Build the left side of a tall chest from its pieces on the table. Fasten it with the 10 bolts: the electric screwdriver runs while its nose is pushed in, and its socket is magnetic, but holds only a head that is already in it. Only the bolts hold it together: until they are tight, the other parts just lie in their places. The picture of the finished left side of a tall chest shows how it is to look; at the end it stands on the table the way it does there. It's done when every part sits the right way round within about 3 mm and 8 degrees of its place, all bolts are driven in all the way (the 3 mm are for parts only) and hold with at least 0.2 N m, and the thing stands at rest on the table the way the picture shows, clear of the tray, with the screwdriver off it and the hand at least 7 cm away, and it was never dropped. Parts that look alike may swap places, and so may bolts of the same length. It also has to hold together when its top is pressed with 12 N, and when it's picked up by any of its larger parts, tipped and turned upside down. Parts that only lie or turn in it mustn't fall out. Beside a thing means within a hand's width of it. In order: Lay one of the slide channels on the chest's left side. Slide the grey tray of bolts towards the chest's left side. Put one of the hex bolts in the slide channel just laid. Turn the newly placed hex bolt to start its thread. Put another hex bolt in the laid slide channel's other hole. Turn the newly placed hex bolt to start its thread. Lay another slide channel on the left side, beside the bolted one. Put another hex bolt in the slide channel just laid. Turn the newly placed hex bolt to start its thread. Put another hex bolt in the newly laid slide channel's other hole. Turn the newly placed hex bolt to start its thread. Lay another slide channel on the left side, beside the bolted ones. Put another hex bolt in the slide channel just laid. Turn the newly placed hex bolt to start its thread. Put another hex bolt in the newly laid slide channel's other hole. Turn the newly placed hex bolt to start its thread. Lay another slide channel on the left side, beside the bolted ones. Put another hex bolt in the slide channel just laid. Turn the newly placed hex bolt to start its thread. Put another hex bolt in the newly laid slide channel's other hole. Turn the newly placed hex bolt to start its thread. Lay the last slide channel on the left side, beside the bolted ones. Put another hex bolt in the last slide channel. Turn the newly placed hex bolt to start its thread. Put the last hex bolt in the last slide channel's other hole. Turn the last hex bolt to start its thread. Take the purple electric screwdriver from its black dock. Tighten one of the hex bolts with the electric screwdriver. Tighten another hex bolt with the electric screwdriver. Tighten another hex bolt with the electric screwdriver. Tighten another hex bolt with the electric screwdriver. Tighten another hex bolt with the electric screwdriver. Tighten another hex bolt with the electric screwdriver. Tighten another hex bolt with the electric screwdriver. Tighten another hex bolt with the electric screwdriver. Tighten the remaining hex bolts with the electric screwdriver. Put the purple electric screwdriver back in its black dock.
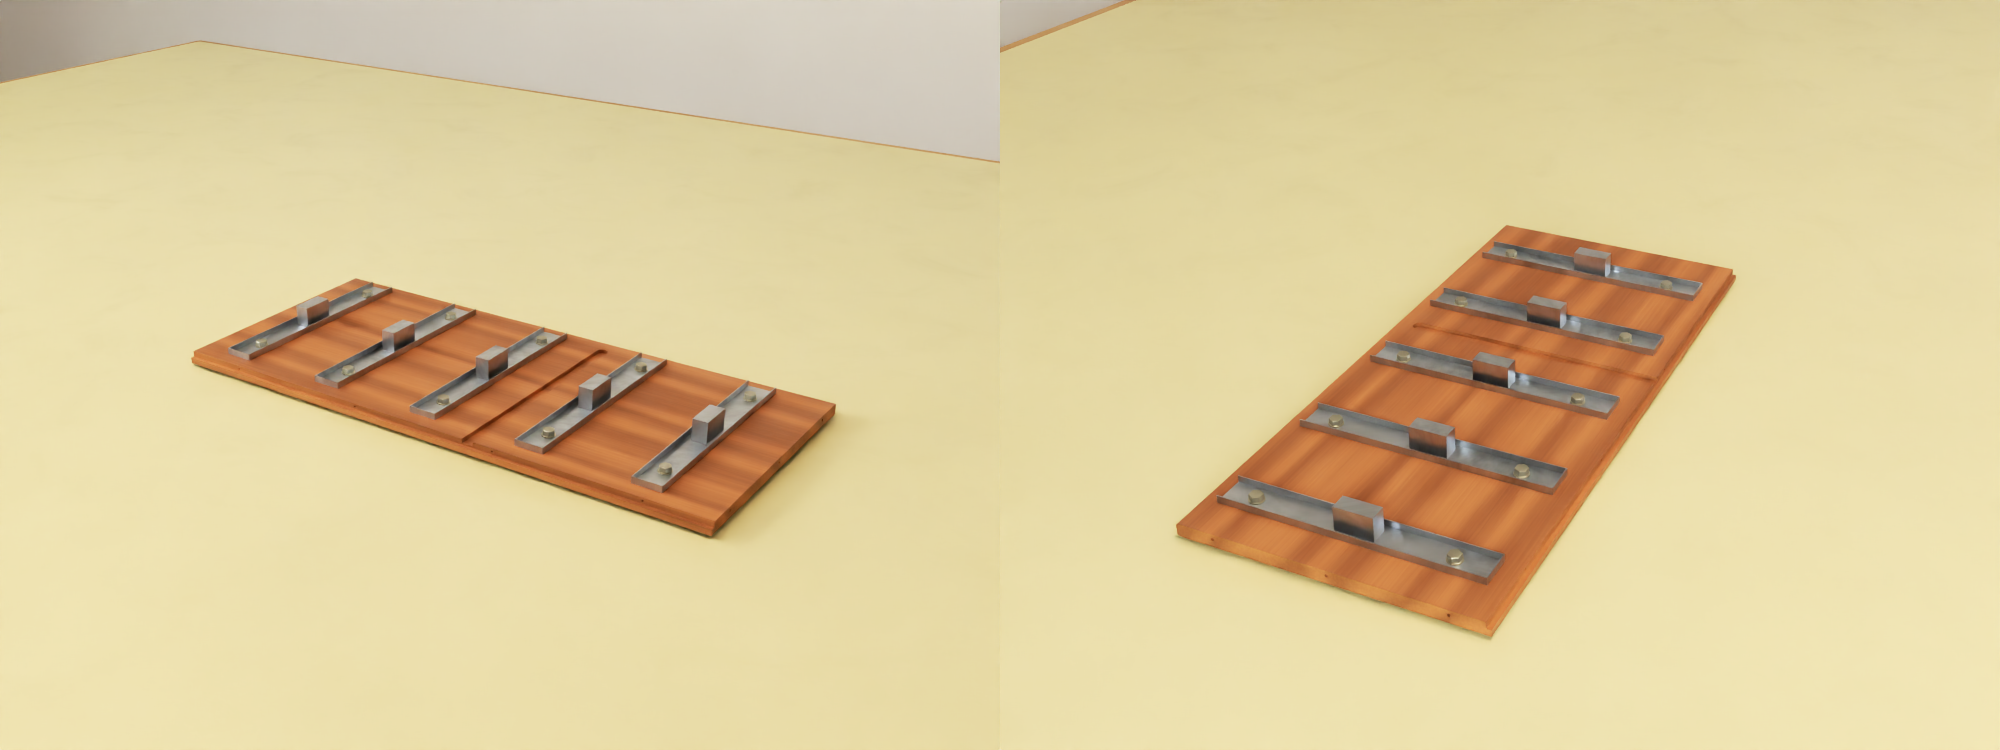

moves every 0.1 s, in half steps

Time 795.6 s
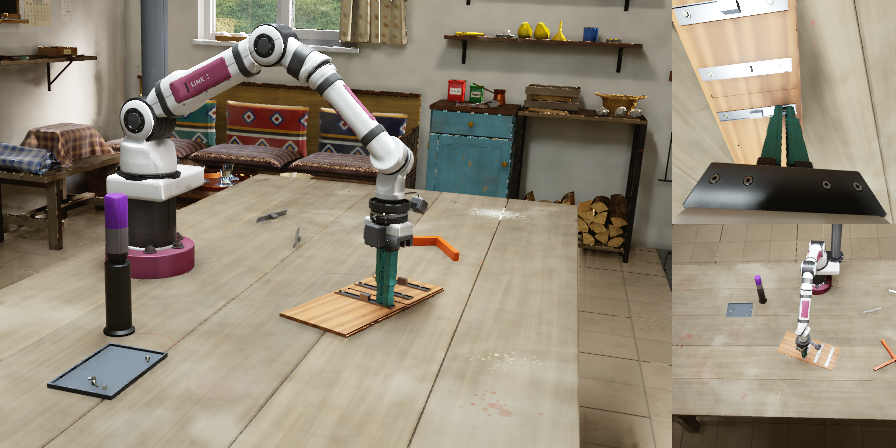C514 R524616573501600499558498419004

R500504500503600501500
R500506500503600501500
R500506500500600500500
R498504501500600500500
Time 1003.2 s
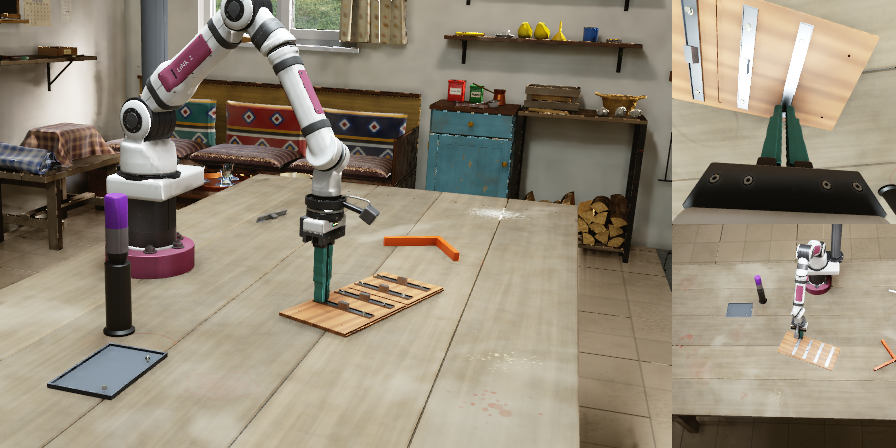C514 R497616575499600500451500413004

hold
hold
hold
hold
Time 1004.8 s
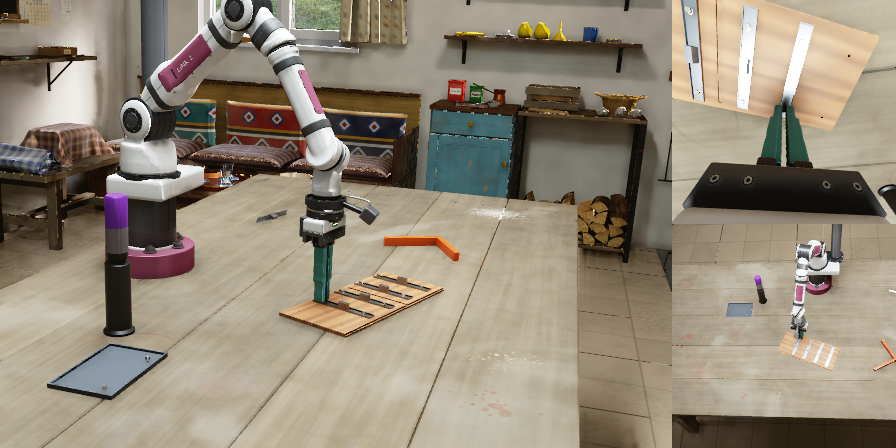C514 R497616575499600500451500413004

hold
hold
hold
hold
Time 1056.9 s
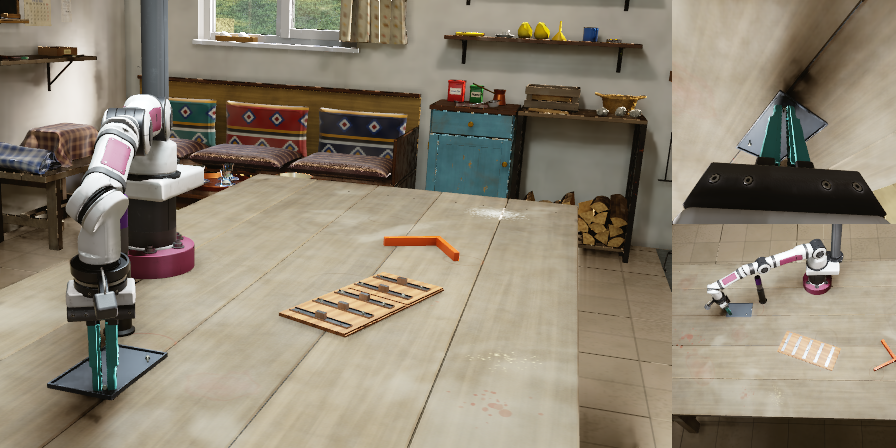C514 R428618489496599514403500474006

R499500503500474500500
R499500503500468500500
R497500504500466500500
R497500504500466500500
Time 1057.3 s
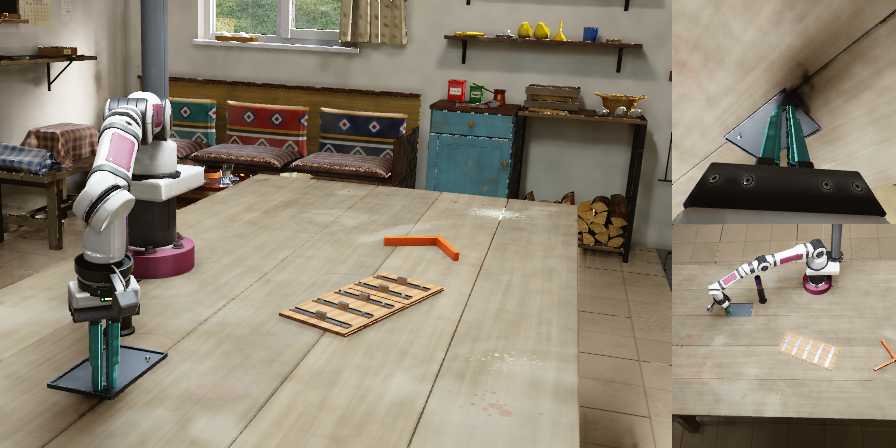C514 R427618489493599512413500451006

R499500503500466500500
R499500503500466500500
R499500503500466500500
R499500503500466500500
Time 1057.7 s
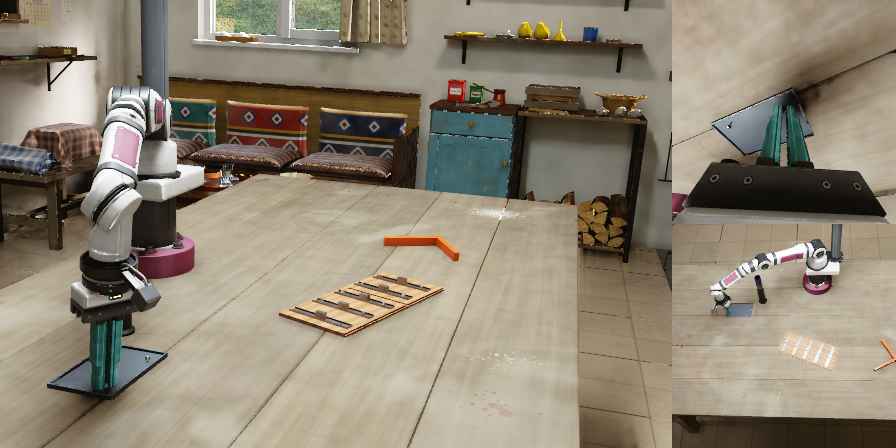C514 R427618490490599510428500430006

R497500504500466500500
R497500504500466500500
R499500503500468500500
R499500503500478500500
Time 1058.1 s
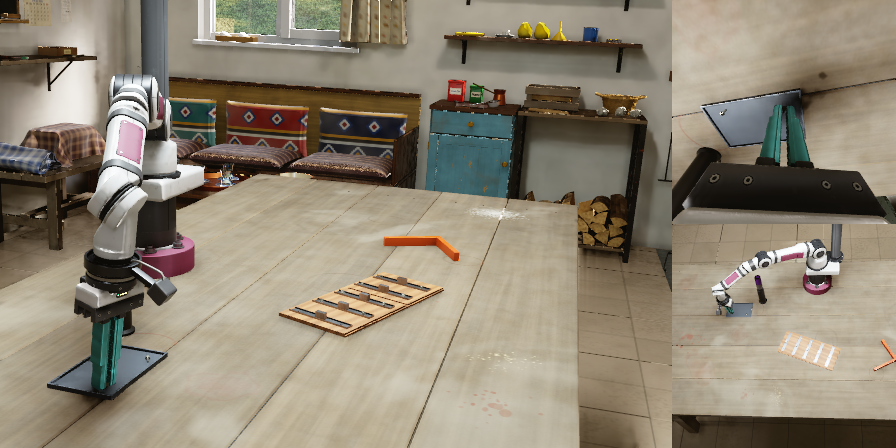C514 R426618490488599507447499415006

R498500501500490500504
R500500500
hold
hold
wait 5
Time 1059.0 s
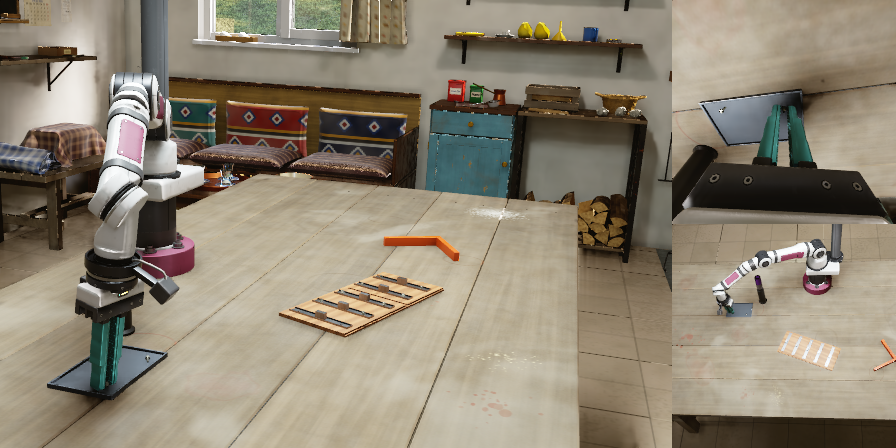C514 R426618490488599507449500414010

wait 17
R500498500
R502488499
R505480497500500500513
R509482495
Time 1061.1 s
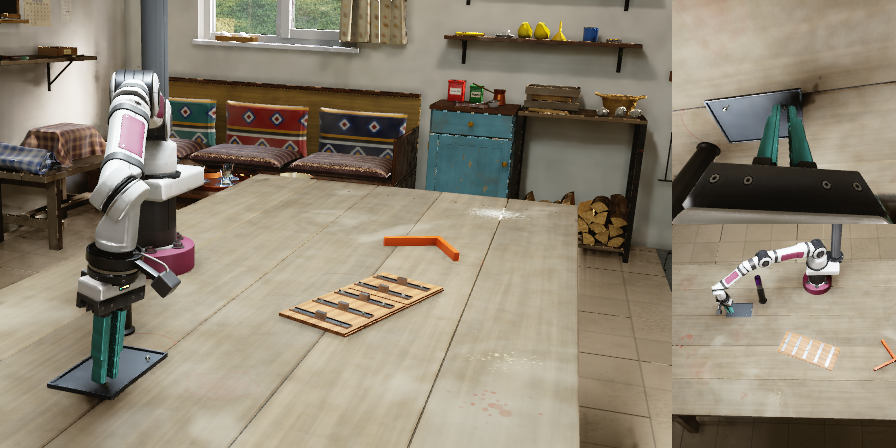C514 R427615490488599506449499414010

R512492494
R510498497499500498500
hold
hold
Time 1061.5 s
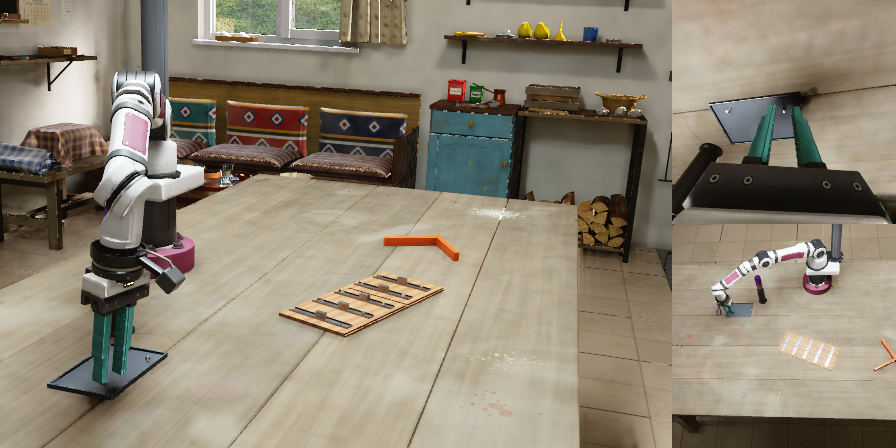C514 R429614489488599506449499414023

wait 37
R500502500500502500487
R499504498500506500500
R501506497500508500500
R499508498501510502500
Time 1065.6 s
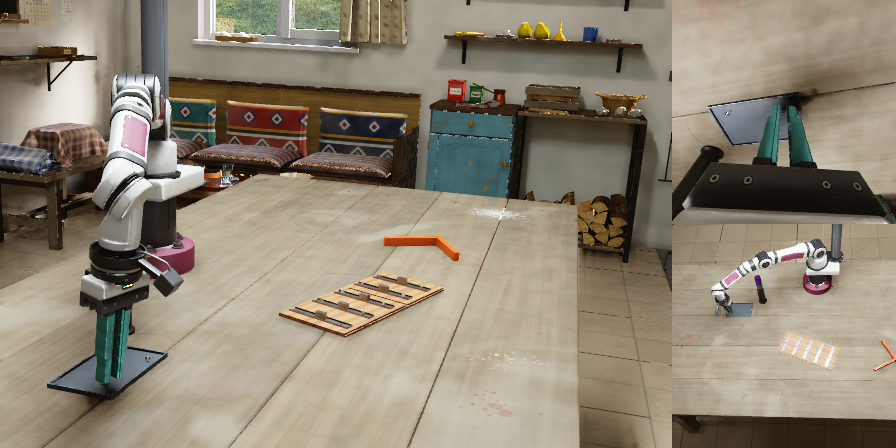C514 R429615489489599507446499416010

R499508498500510500500
R500508500
R500508500
R500506500
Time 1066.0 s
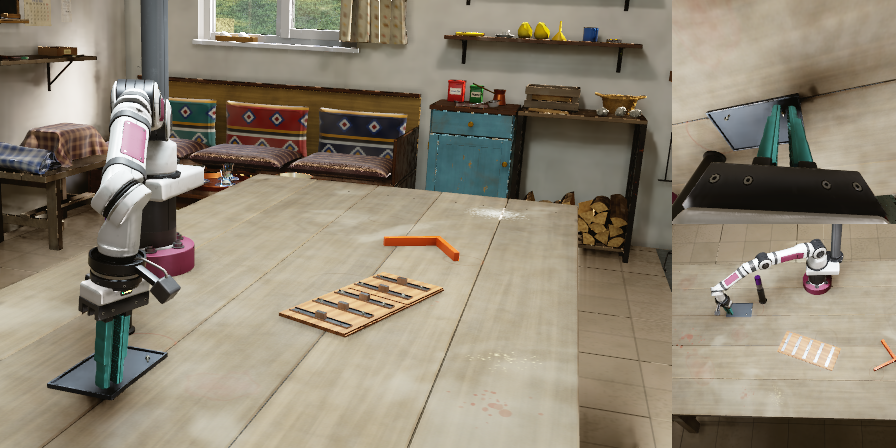C514 R428617489489599507443500418010

R500506500
R500506500
R500504500
R500500500
hold
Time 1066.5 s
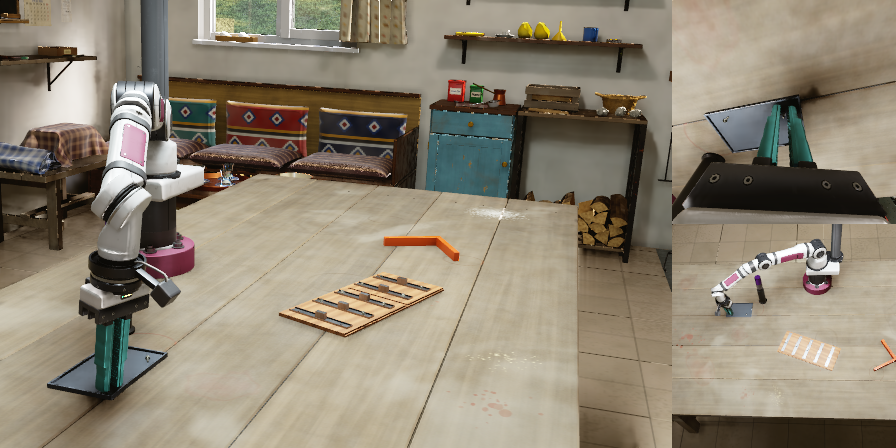C514 R429618489489599507443499418010

hold
hold
hold
hold
R500500500500500500490
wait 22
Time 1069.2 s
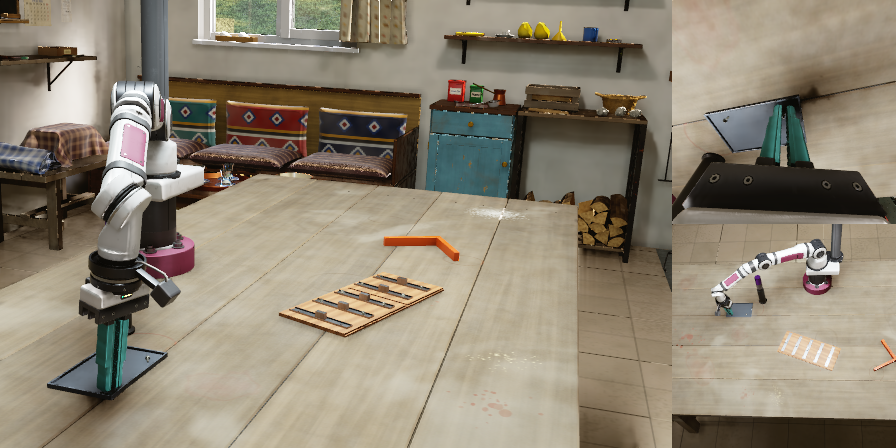C514 R429618489489599507443499418006

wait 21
R500498500
R500486500498496492500
R500478500497492481500
R500482500495488464500
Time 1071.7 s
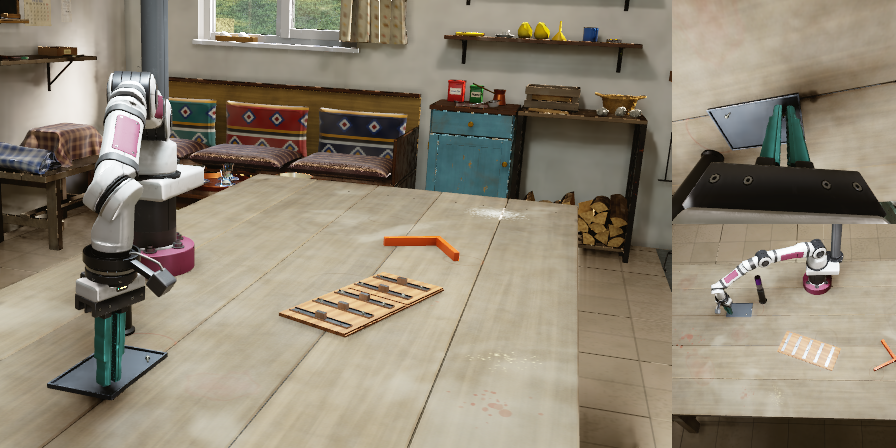C514 R428615489495600505445502416006

R501488502492482448500
R501492502488480441500
R498492501485480440500
R499492503484480441500
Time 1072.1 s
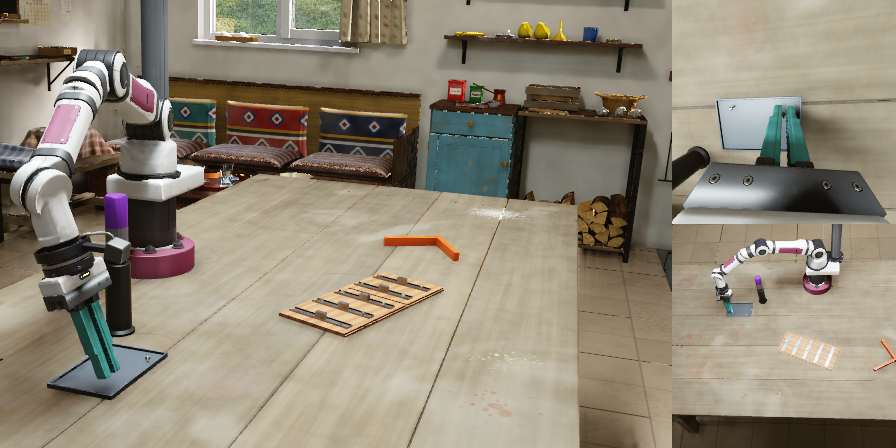C514 R429613489535594499461514409006

R499494503481482440500
R498496505477484442500
R498496505476484443500
R499498507476486445500
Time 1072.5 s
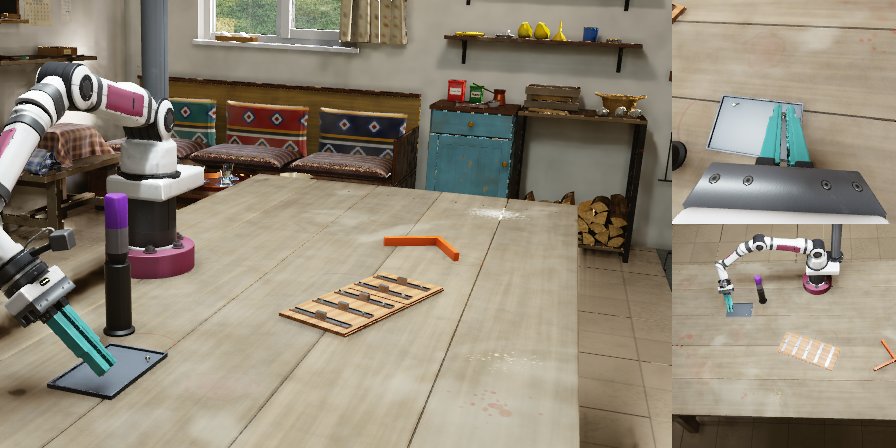C514 R428612490571570493480511403006

R499500507476490449500
R498502505479492459500
R497504504484494468500
R499504503491498482500
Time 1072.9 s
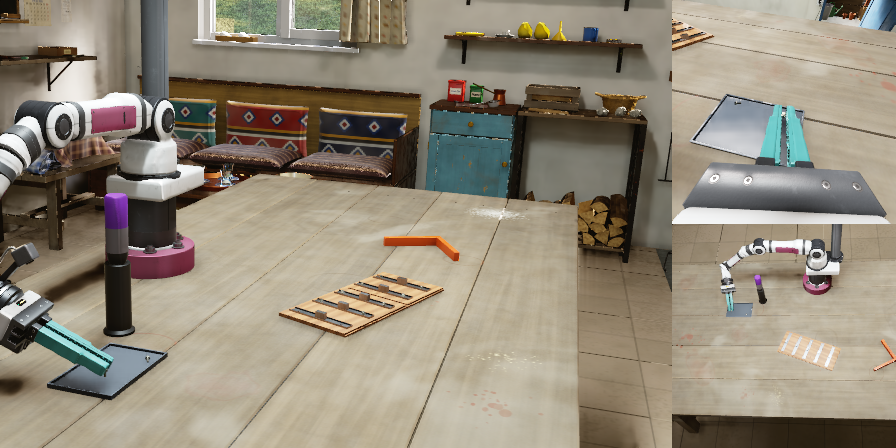C514 R428612491590543489488500401006

hold
hold
R500500500
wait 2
R500502500
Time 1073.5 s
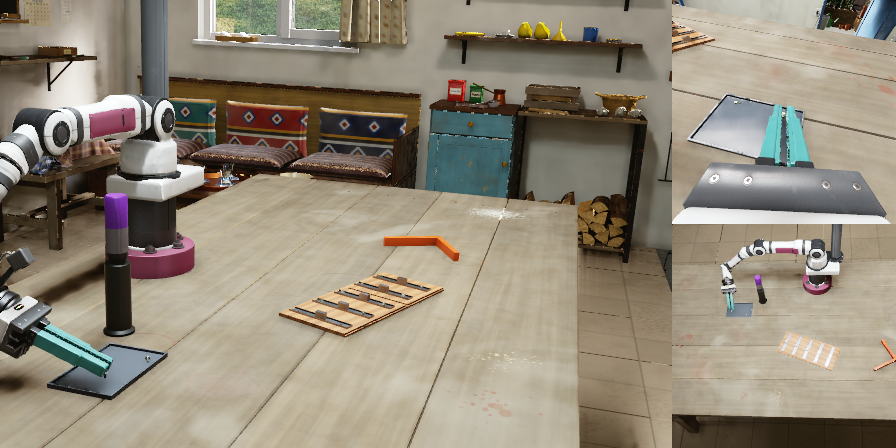C514 R428612491591541489488499401006

R502504499
R502506499
R500506500
R500506500
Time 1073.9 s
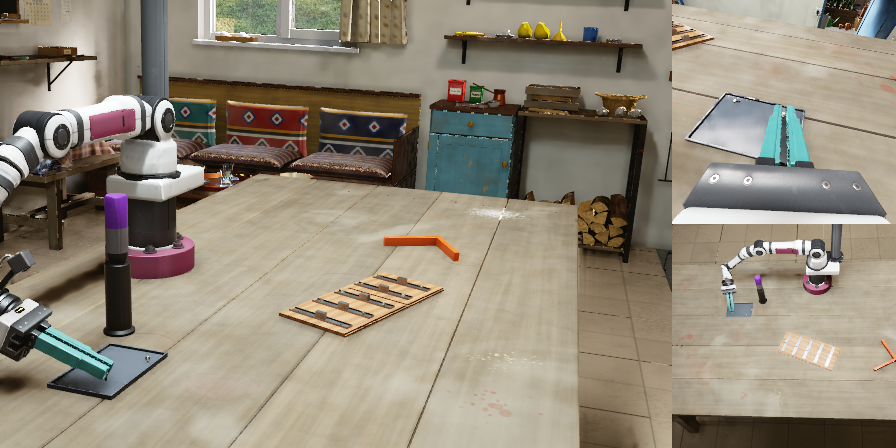C514 R428614491591541489488499401006

R500506500
R500506500
R500506500
R500504500
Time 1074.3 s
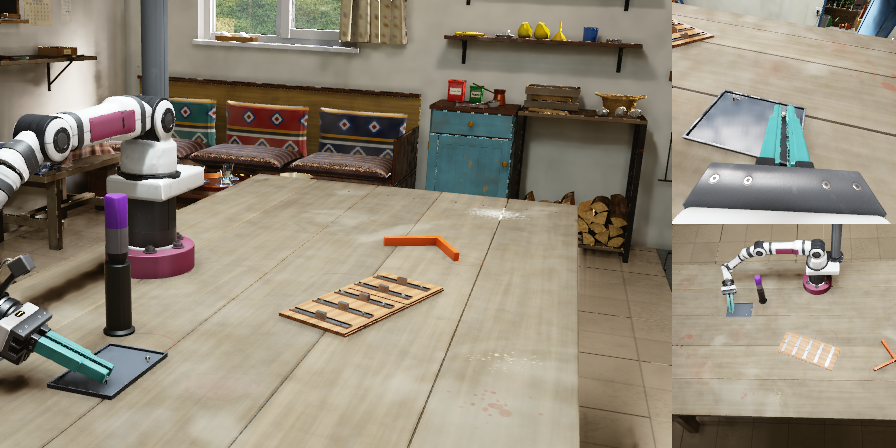C514 R428615491591541489488499401006

R500500500
hold
hold
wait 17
R500500500500500500520
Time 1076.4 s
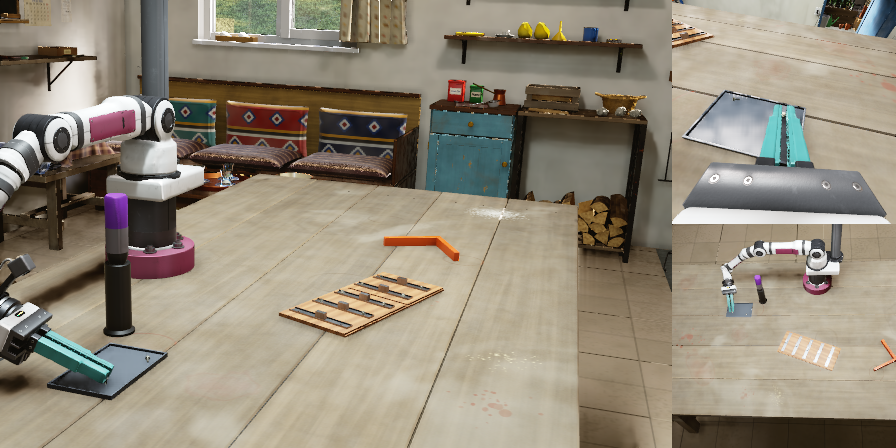C514 R428615491591541489488499401006

hold
hold
hold
hold
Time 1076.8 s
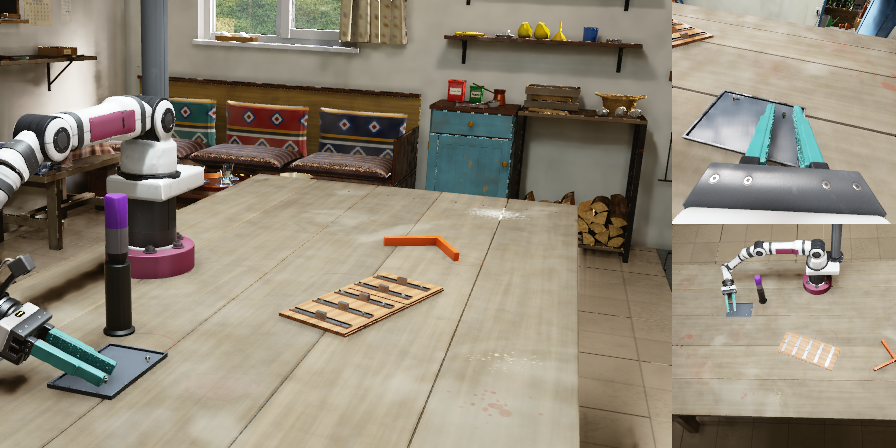C514 R428615491591541489488499401026

R500498500492494511500
R500496500482488527500
R500498500475480544500
R497498499468472557500
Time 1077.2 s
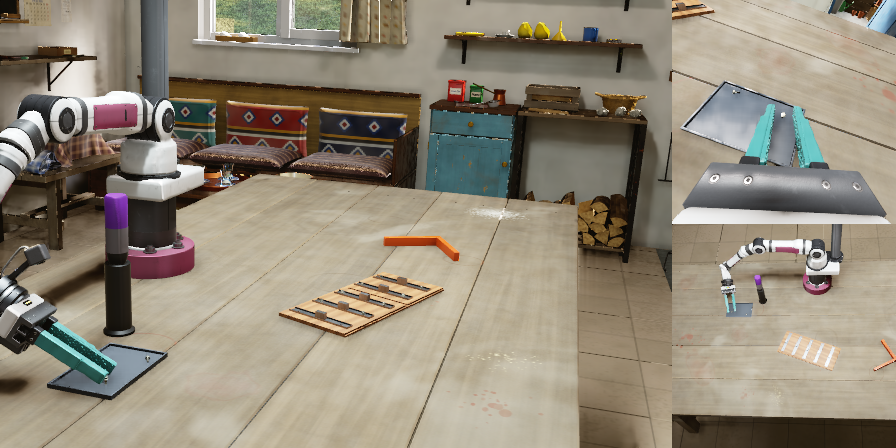C514 R428614491582556490498486401026

R497498499467464564500
R498498501471456566500
R500498500476450568500
R499500498481448568500
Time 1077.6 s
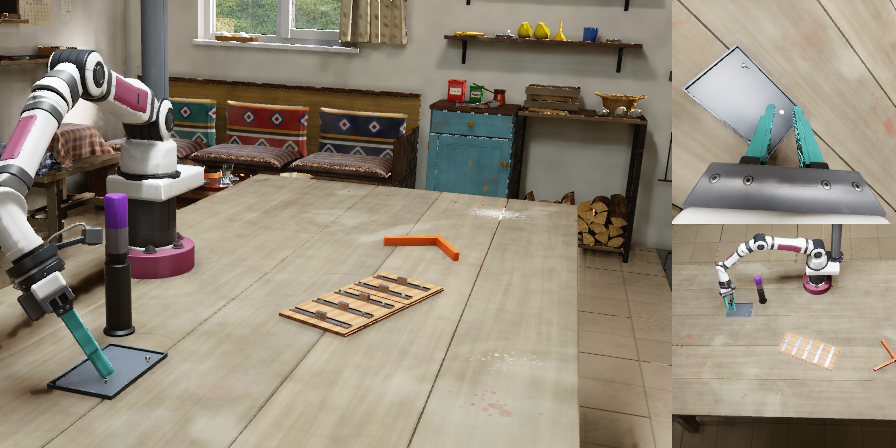C514 R427614491549587495539473412026

R497500499487450563500
R497498499493452557500
R498500501499460547500
R498502501500470536500
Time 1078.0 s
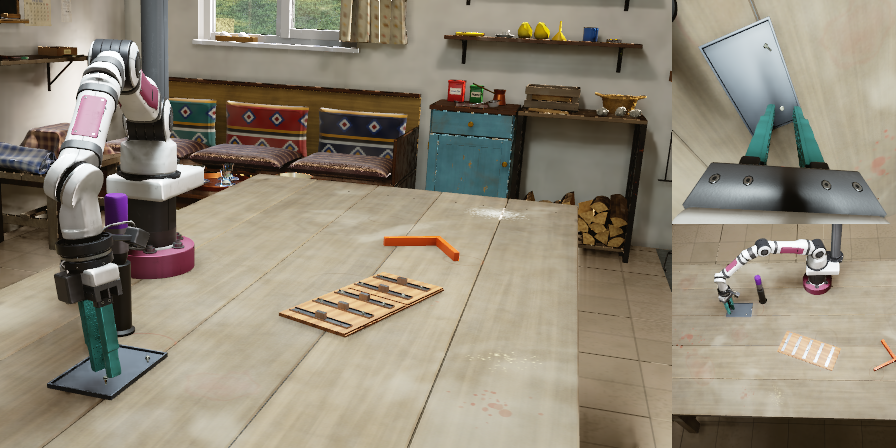C514 R427614491510600499575492434026

R500502500502482521500
hold
R500500500501498502500
hold
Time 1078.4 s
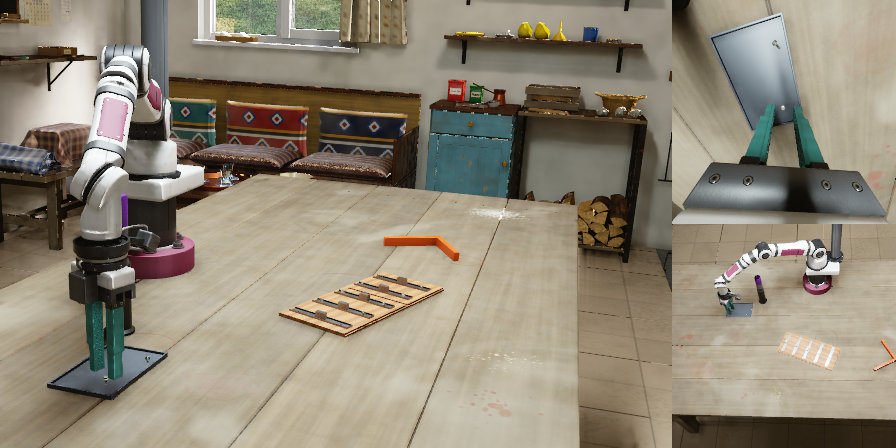C514 R427614491500600501580500441026

hold
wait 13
R500500500500500500488
R499504503
R497508504
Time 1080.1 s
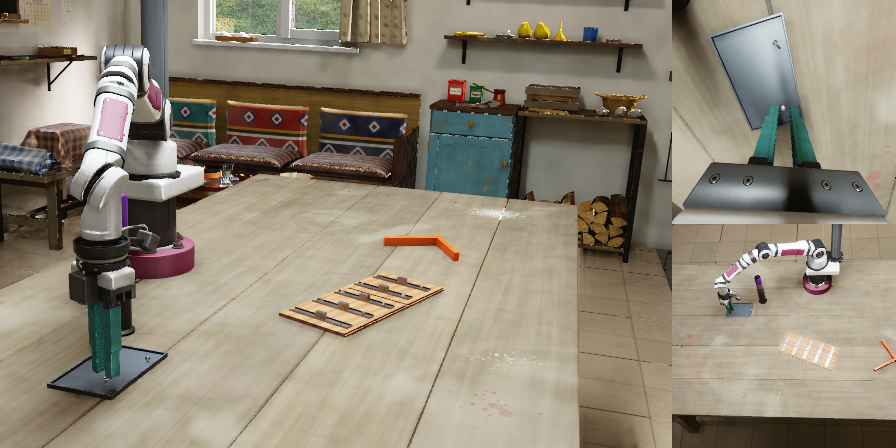C514 R427614491500600501581500441014

R497508504
R497506504
hold
hold
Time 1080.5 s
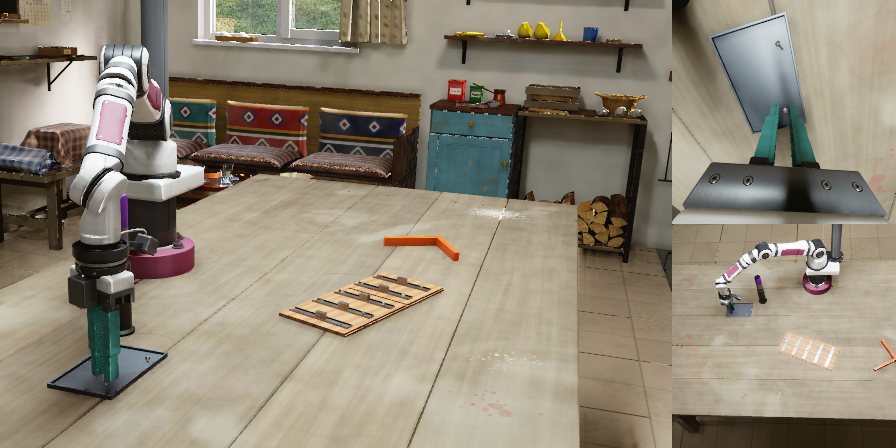C514 R426615491500600501581500441014

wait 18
R502502499
R501502497
hold
R500500500
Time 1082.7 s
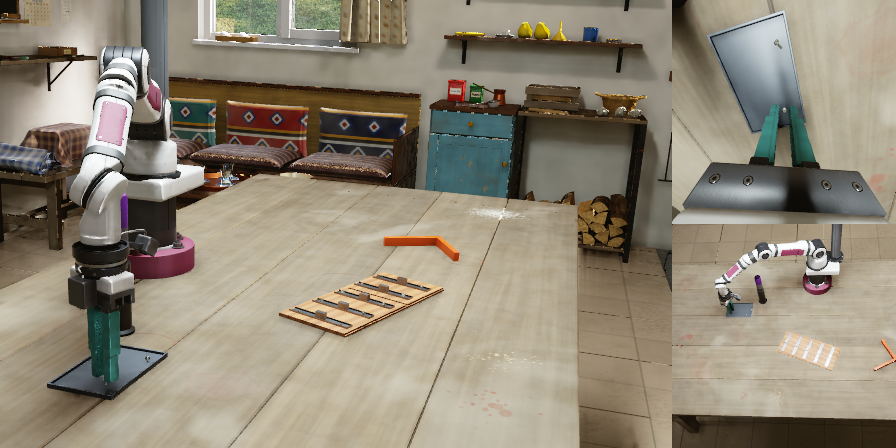C514 R426616491500600501581500441014

hold
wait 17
R500500500498500501486
hold
hold
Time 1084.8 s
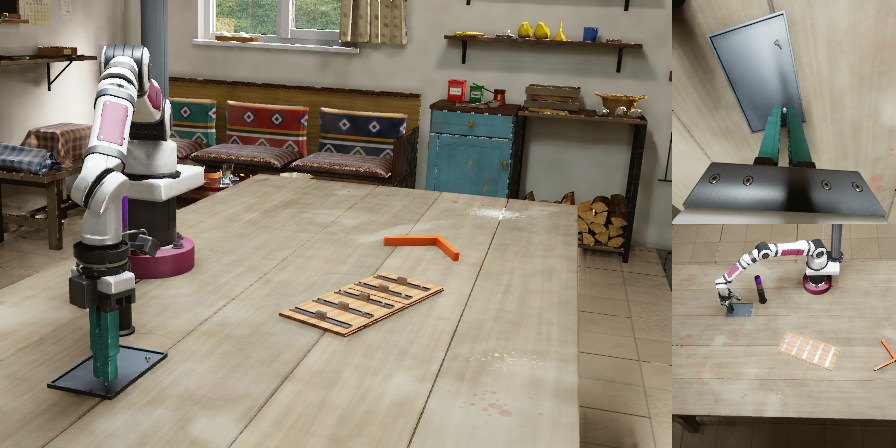C514 R426616491500600500581500441005

hold
hold
hold
hold
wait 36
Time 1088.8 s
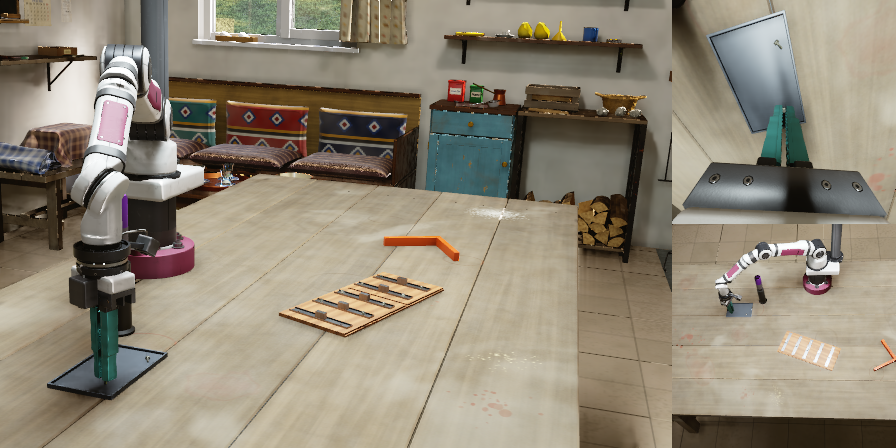C514 R426616491500600500581500441004

hold
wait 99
R504488503500494500500
R511468508500484500500
R527460522502466499500
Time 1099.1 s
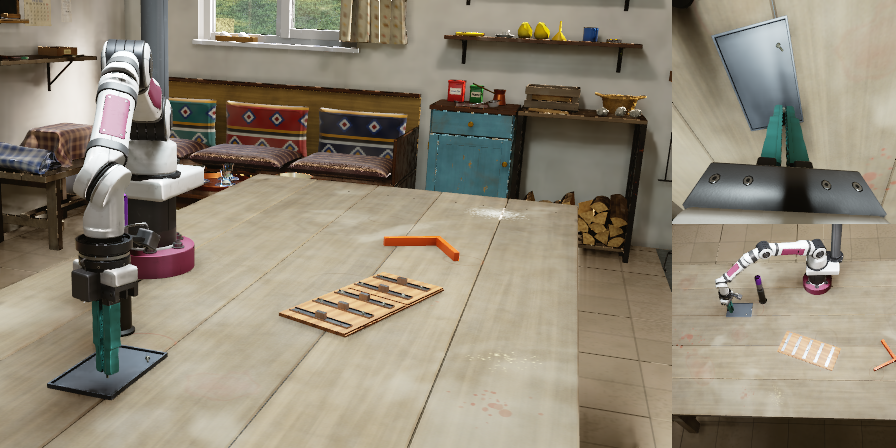C514 R428612492500600499584500445004

R549466540502440499500
R561472550503420501500
R558476553503412501500
R552482554502410499500
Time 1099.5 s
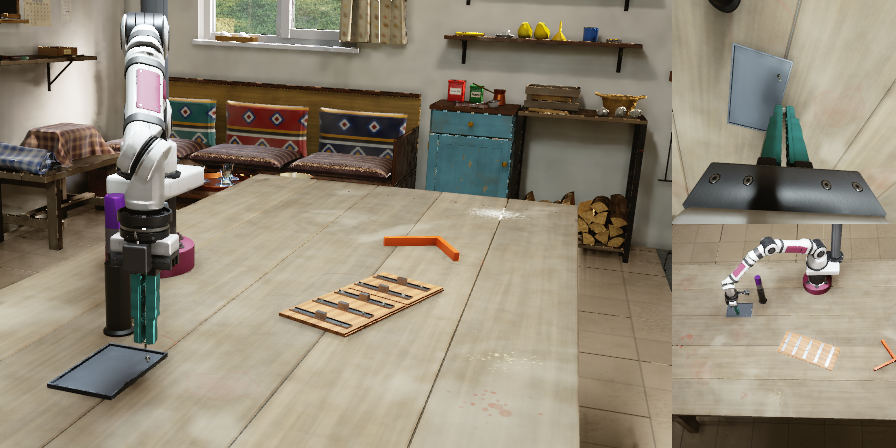C514 R439606501500600500600500497004

R548488554502408499500
R546492551503408501500
R544496547503408501500
R541498546502408499500
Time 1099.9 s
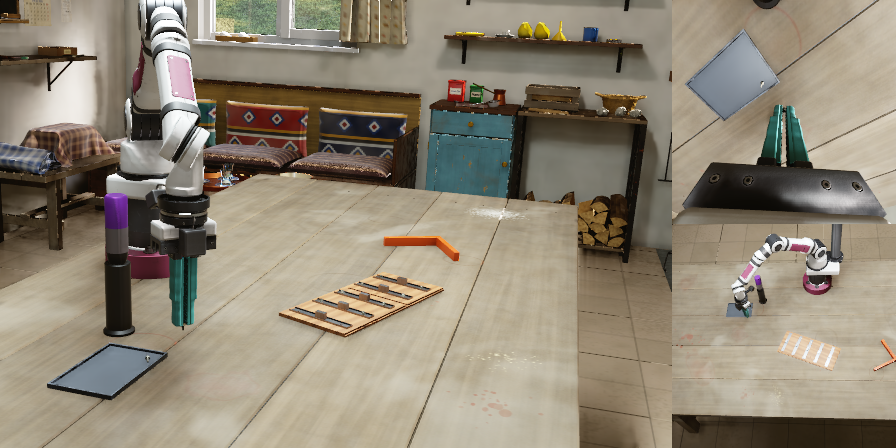C514 R450604512499600500578501562004

R537500546502408499500
R536500545502408499500
R537502546502410499500
R537504546500410500500
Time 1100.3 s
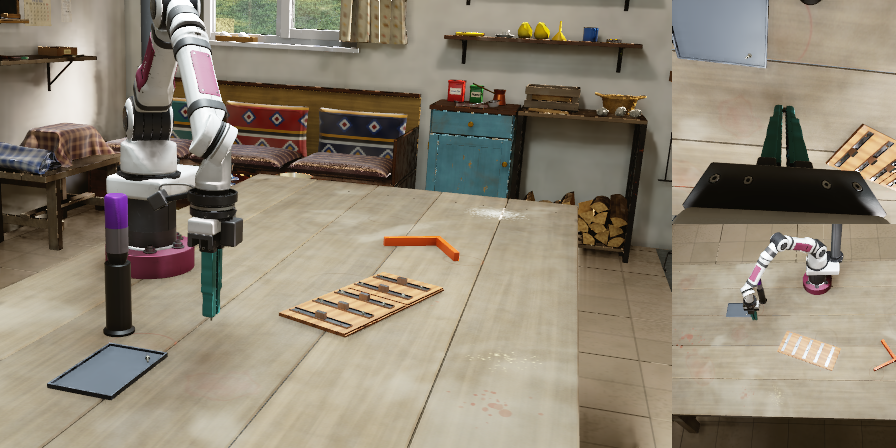C514 R457604521500600499528501596004

R535504547500408500500
R535502547502408499500
R534502550502410499500
R532504549502410499500
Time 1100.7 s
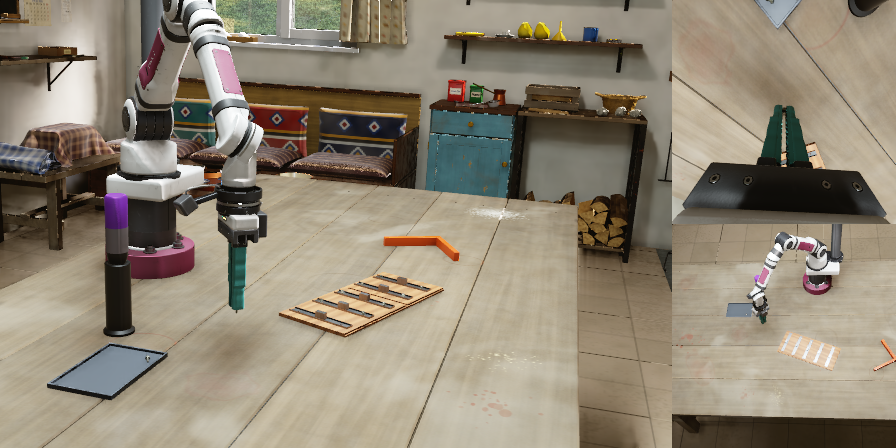C514 R466604533500600499452501588004

R533506548502410499500
R534506550502410499500
R536506553500410500500
R539506559502408499500
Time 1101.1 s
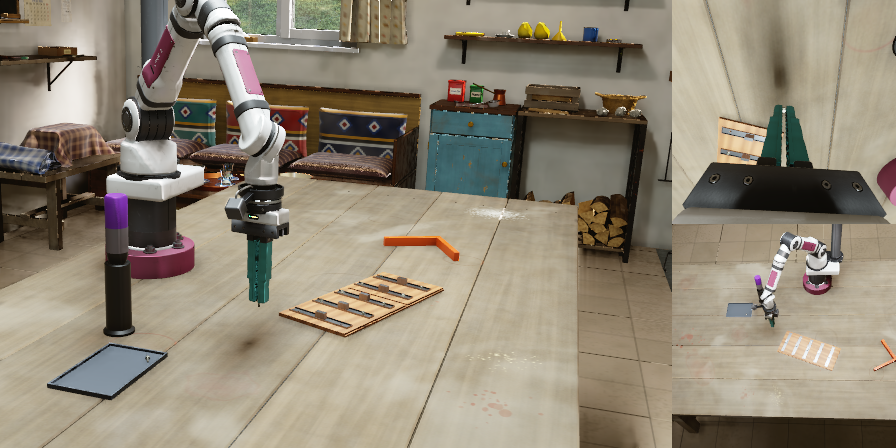C514 R474606545500600499407500537004

R539506563502408499500
R540510565502414499500
R540512565502420499500
R533518557502432499500
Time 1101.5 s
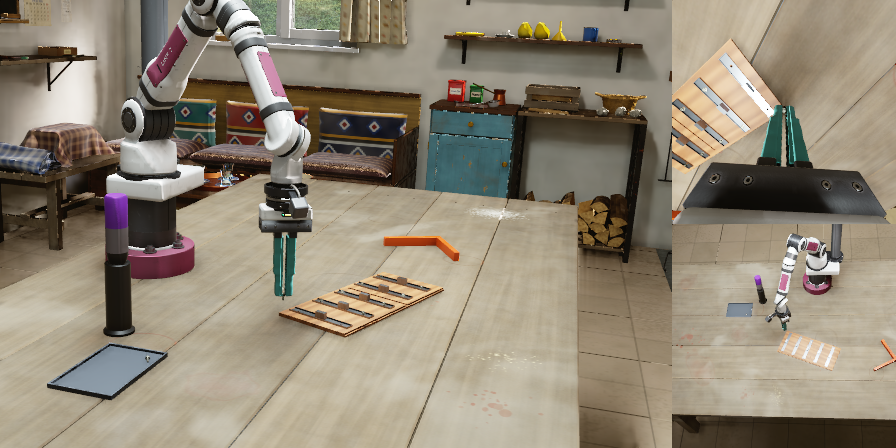C514 R483608559500600499404500472004

R524526539502450499500
R514524524502468499500
hold
hold
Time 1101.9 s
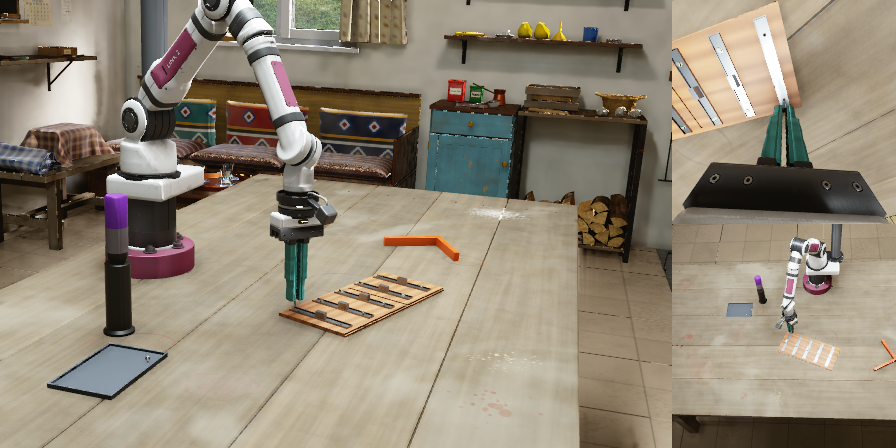C514 R486612565500600499415500448004

hold
hold
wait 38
R504502496
R507502492
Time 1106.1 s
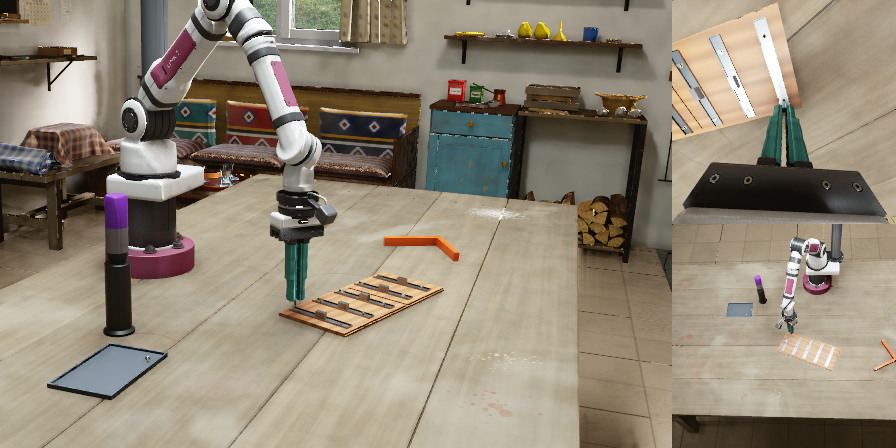C514 R486612565500600500415500448004

R507504492
R505506493
R504506496
R504504498
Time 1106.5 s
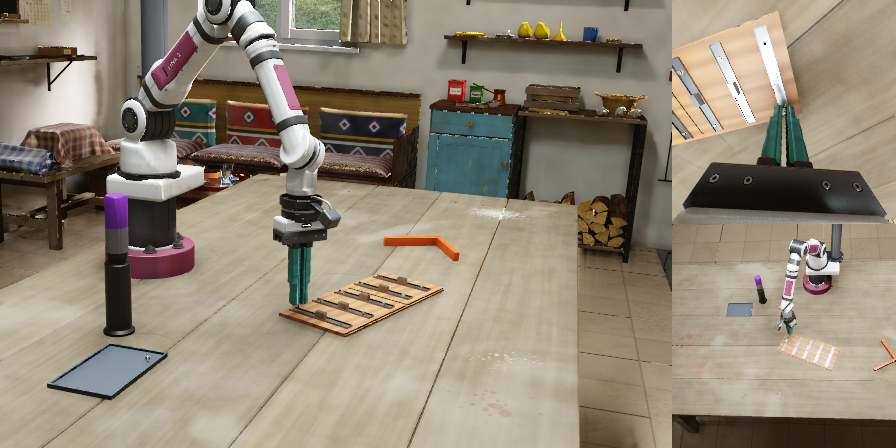C514 R488613563500600500415500448004

R502502499
hold
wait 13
R500502500
R500504500
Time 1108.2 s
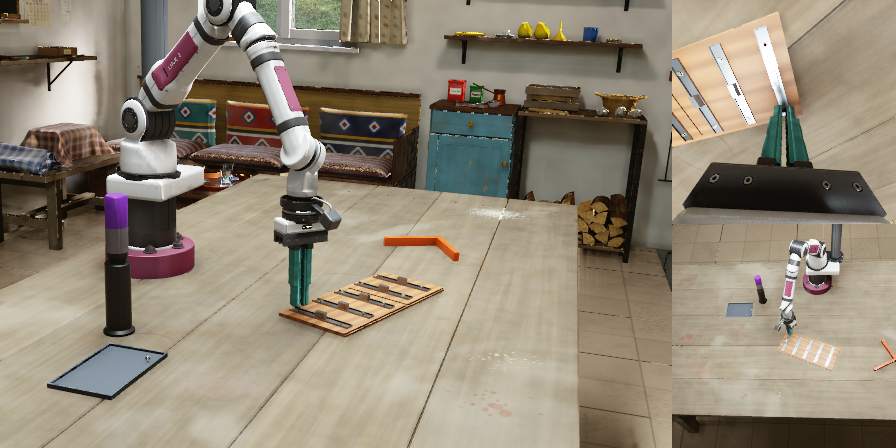C514 R488614563500600500415500448004

R498506501
R498506501
R500504500
R500504500
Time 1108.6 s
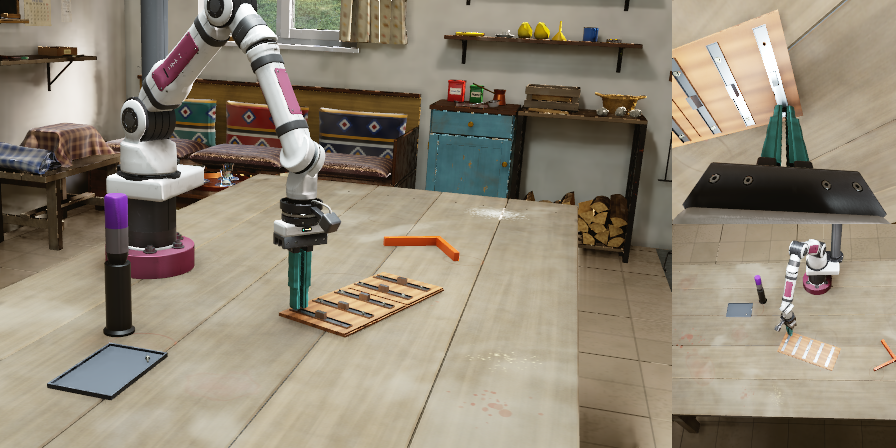C514 R488615563500600500415500448004

R500504500
R500504500
R500500500
hold
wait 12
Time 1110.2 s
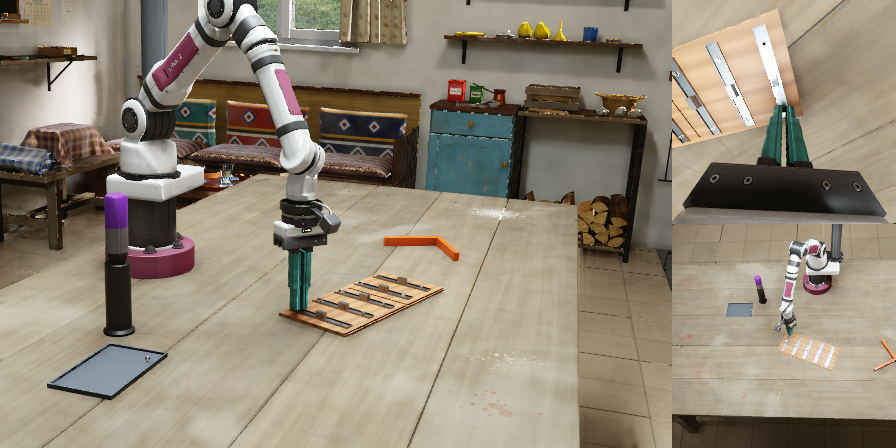C514 R488615563501600500415500448004

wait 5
R500502500
R500504500
R498506501
hold
R497504499
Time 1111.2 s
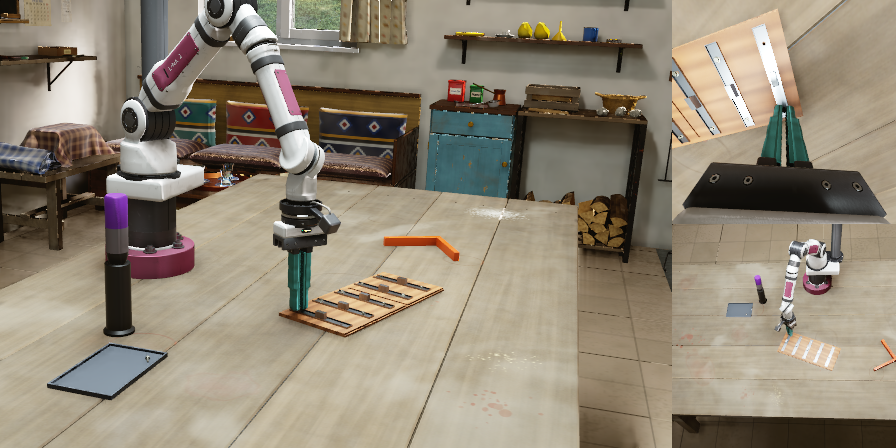C514 R488615563501600499415500448004

hold
hold
R500502500
R502504499
hold
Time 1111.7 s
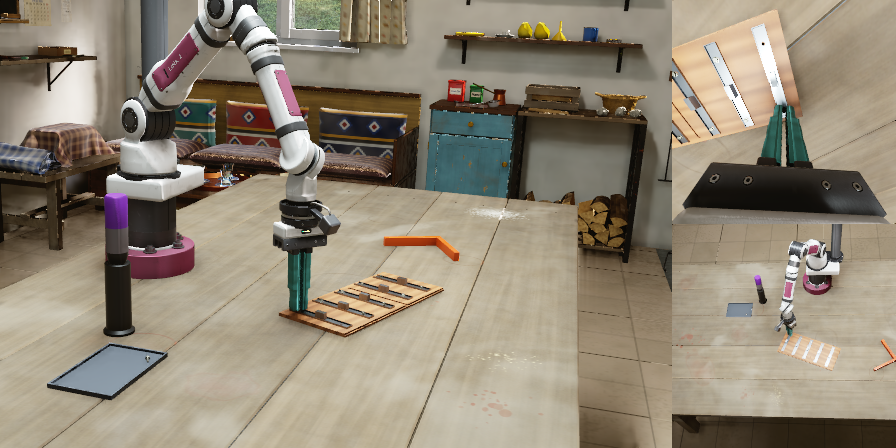C514 R488616563500600500415500448004

R503504501
hold
hold
hold
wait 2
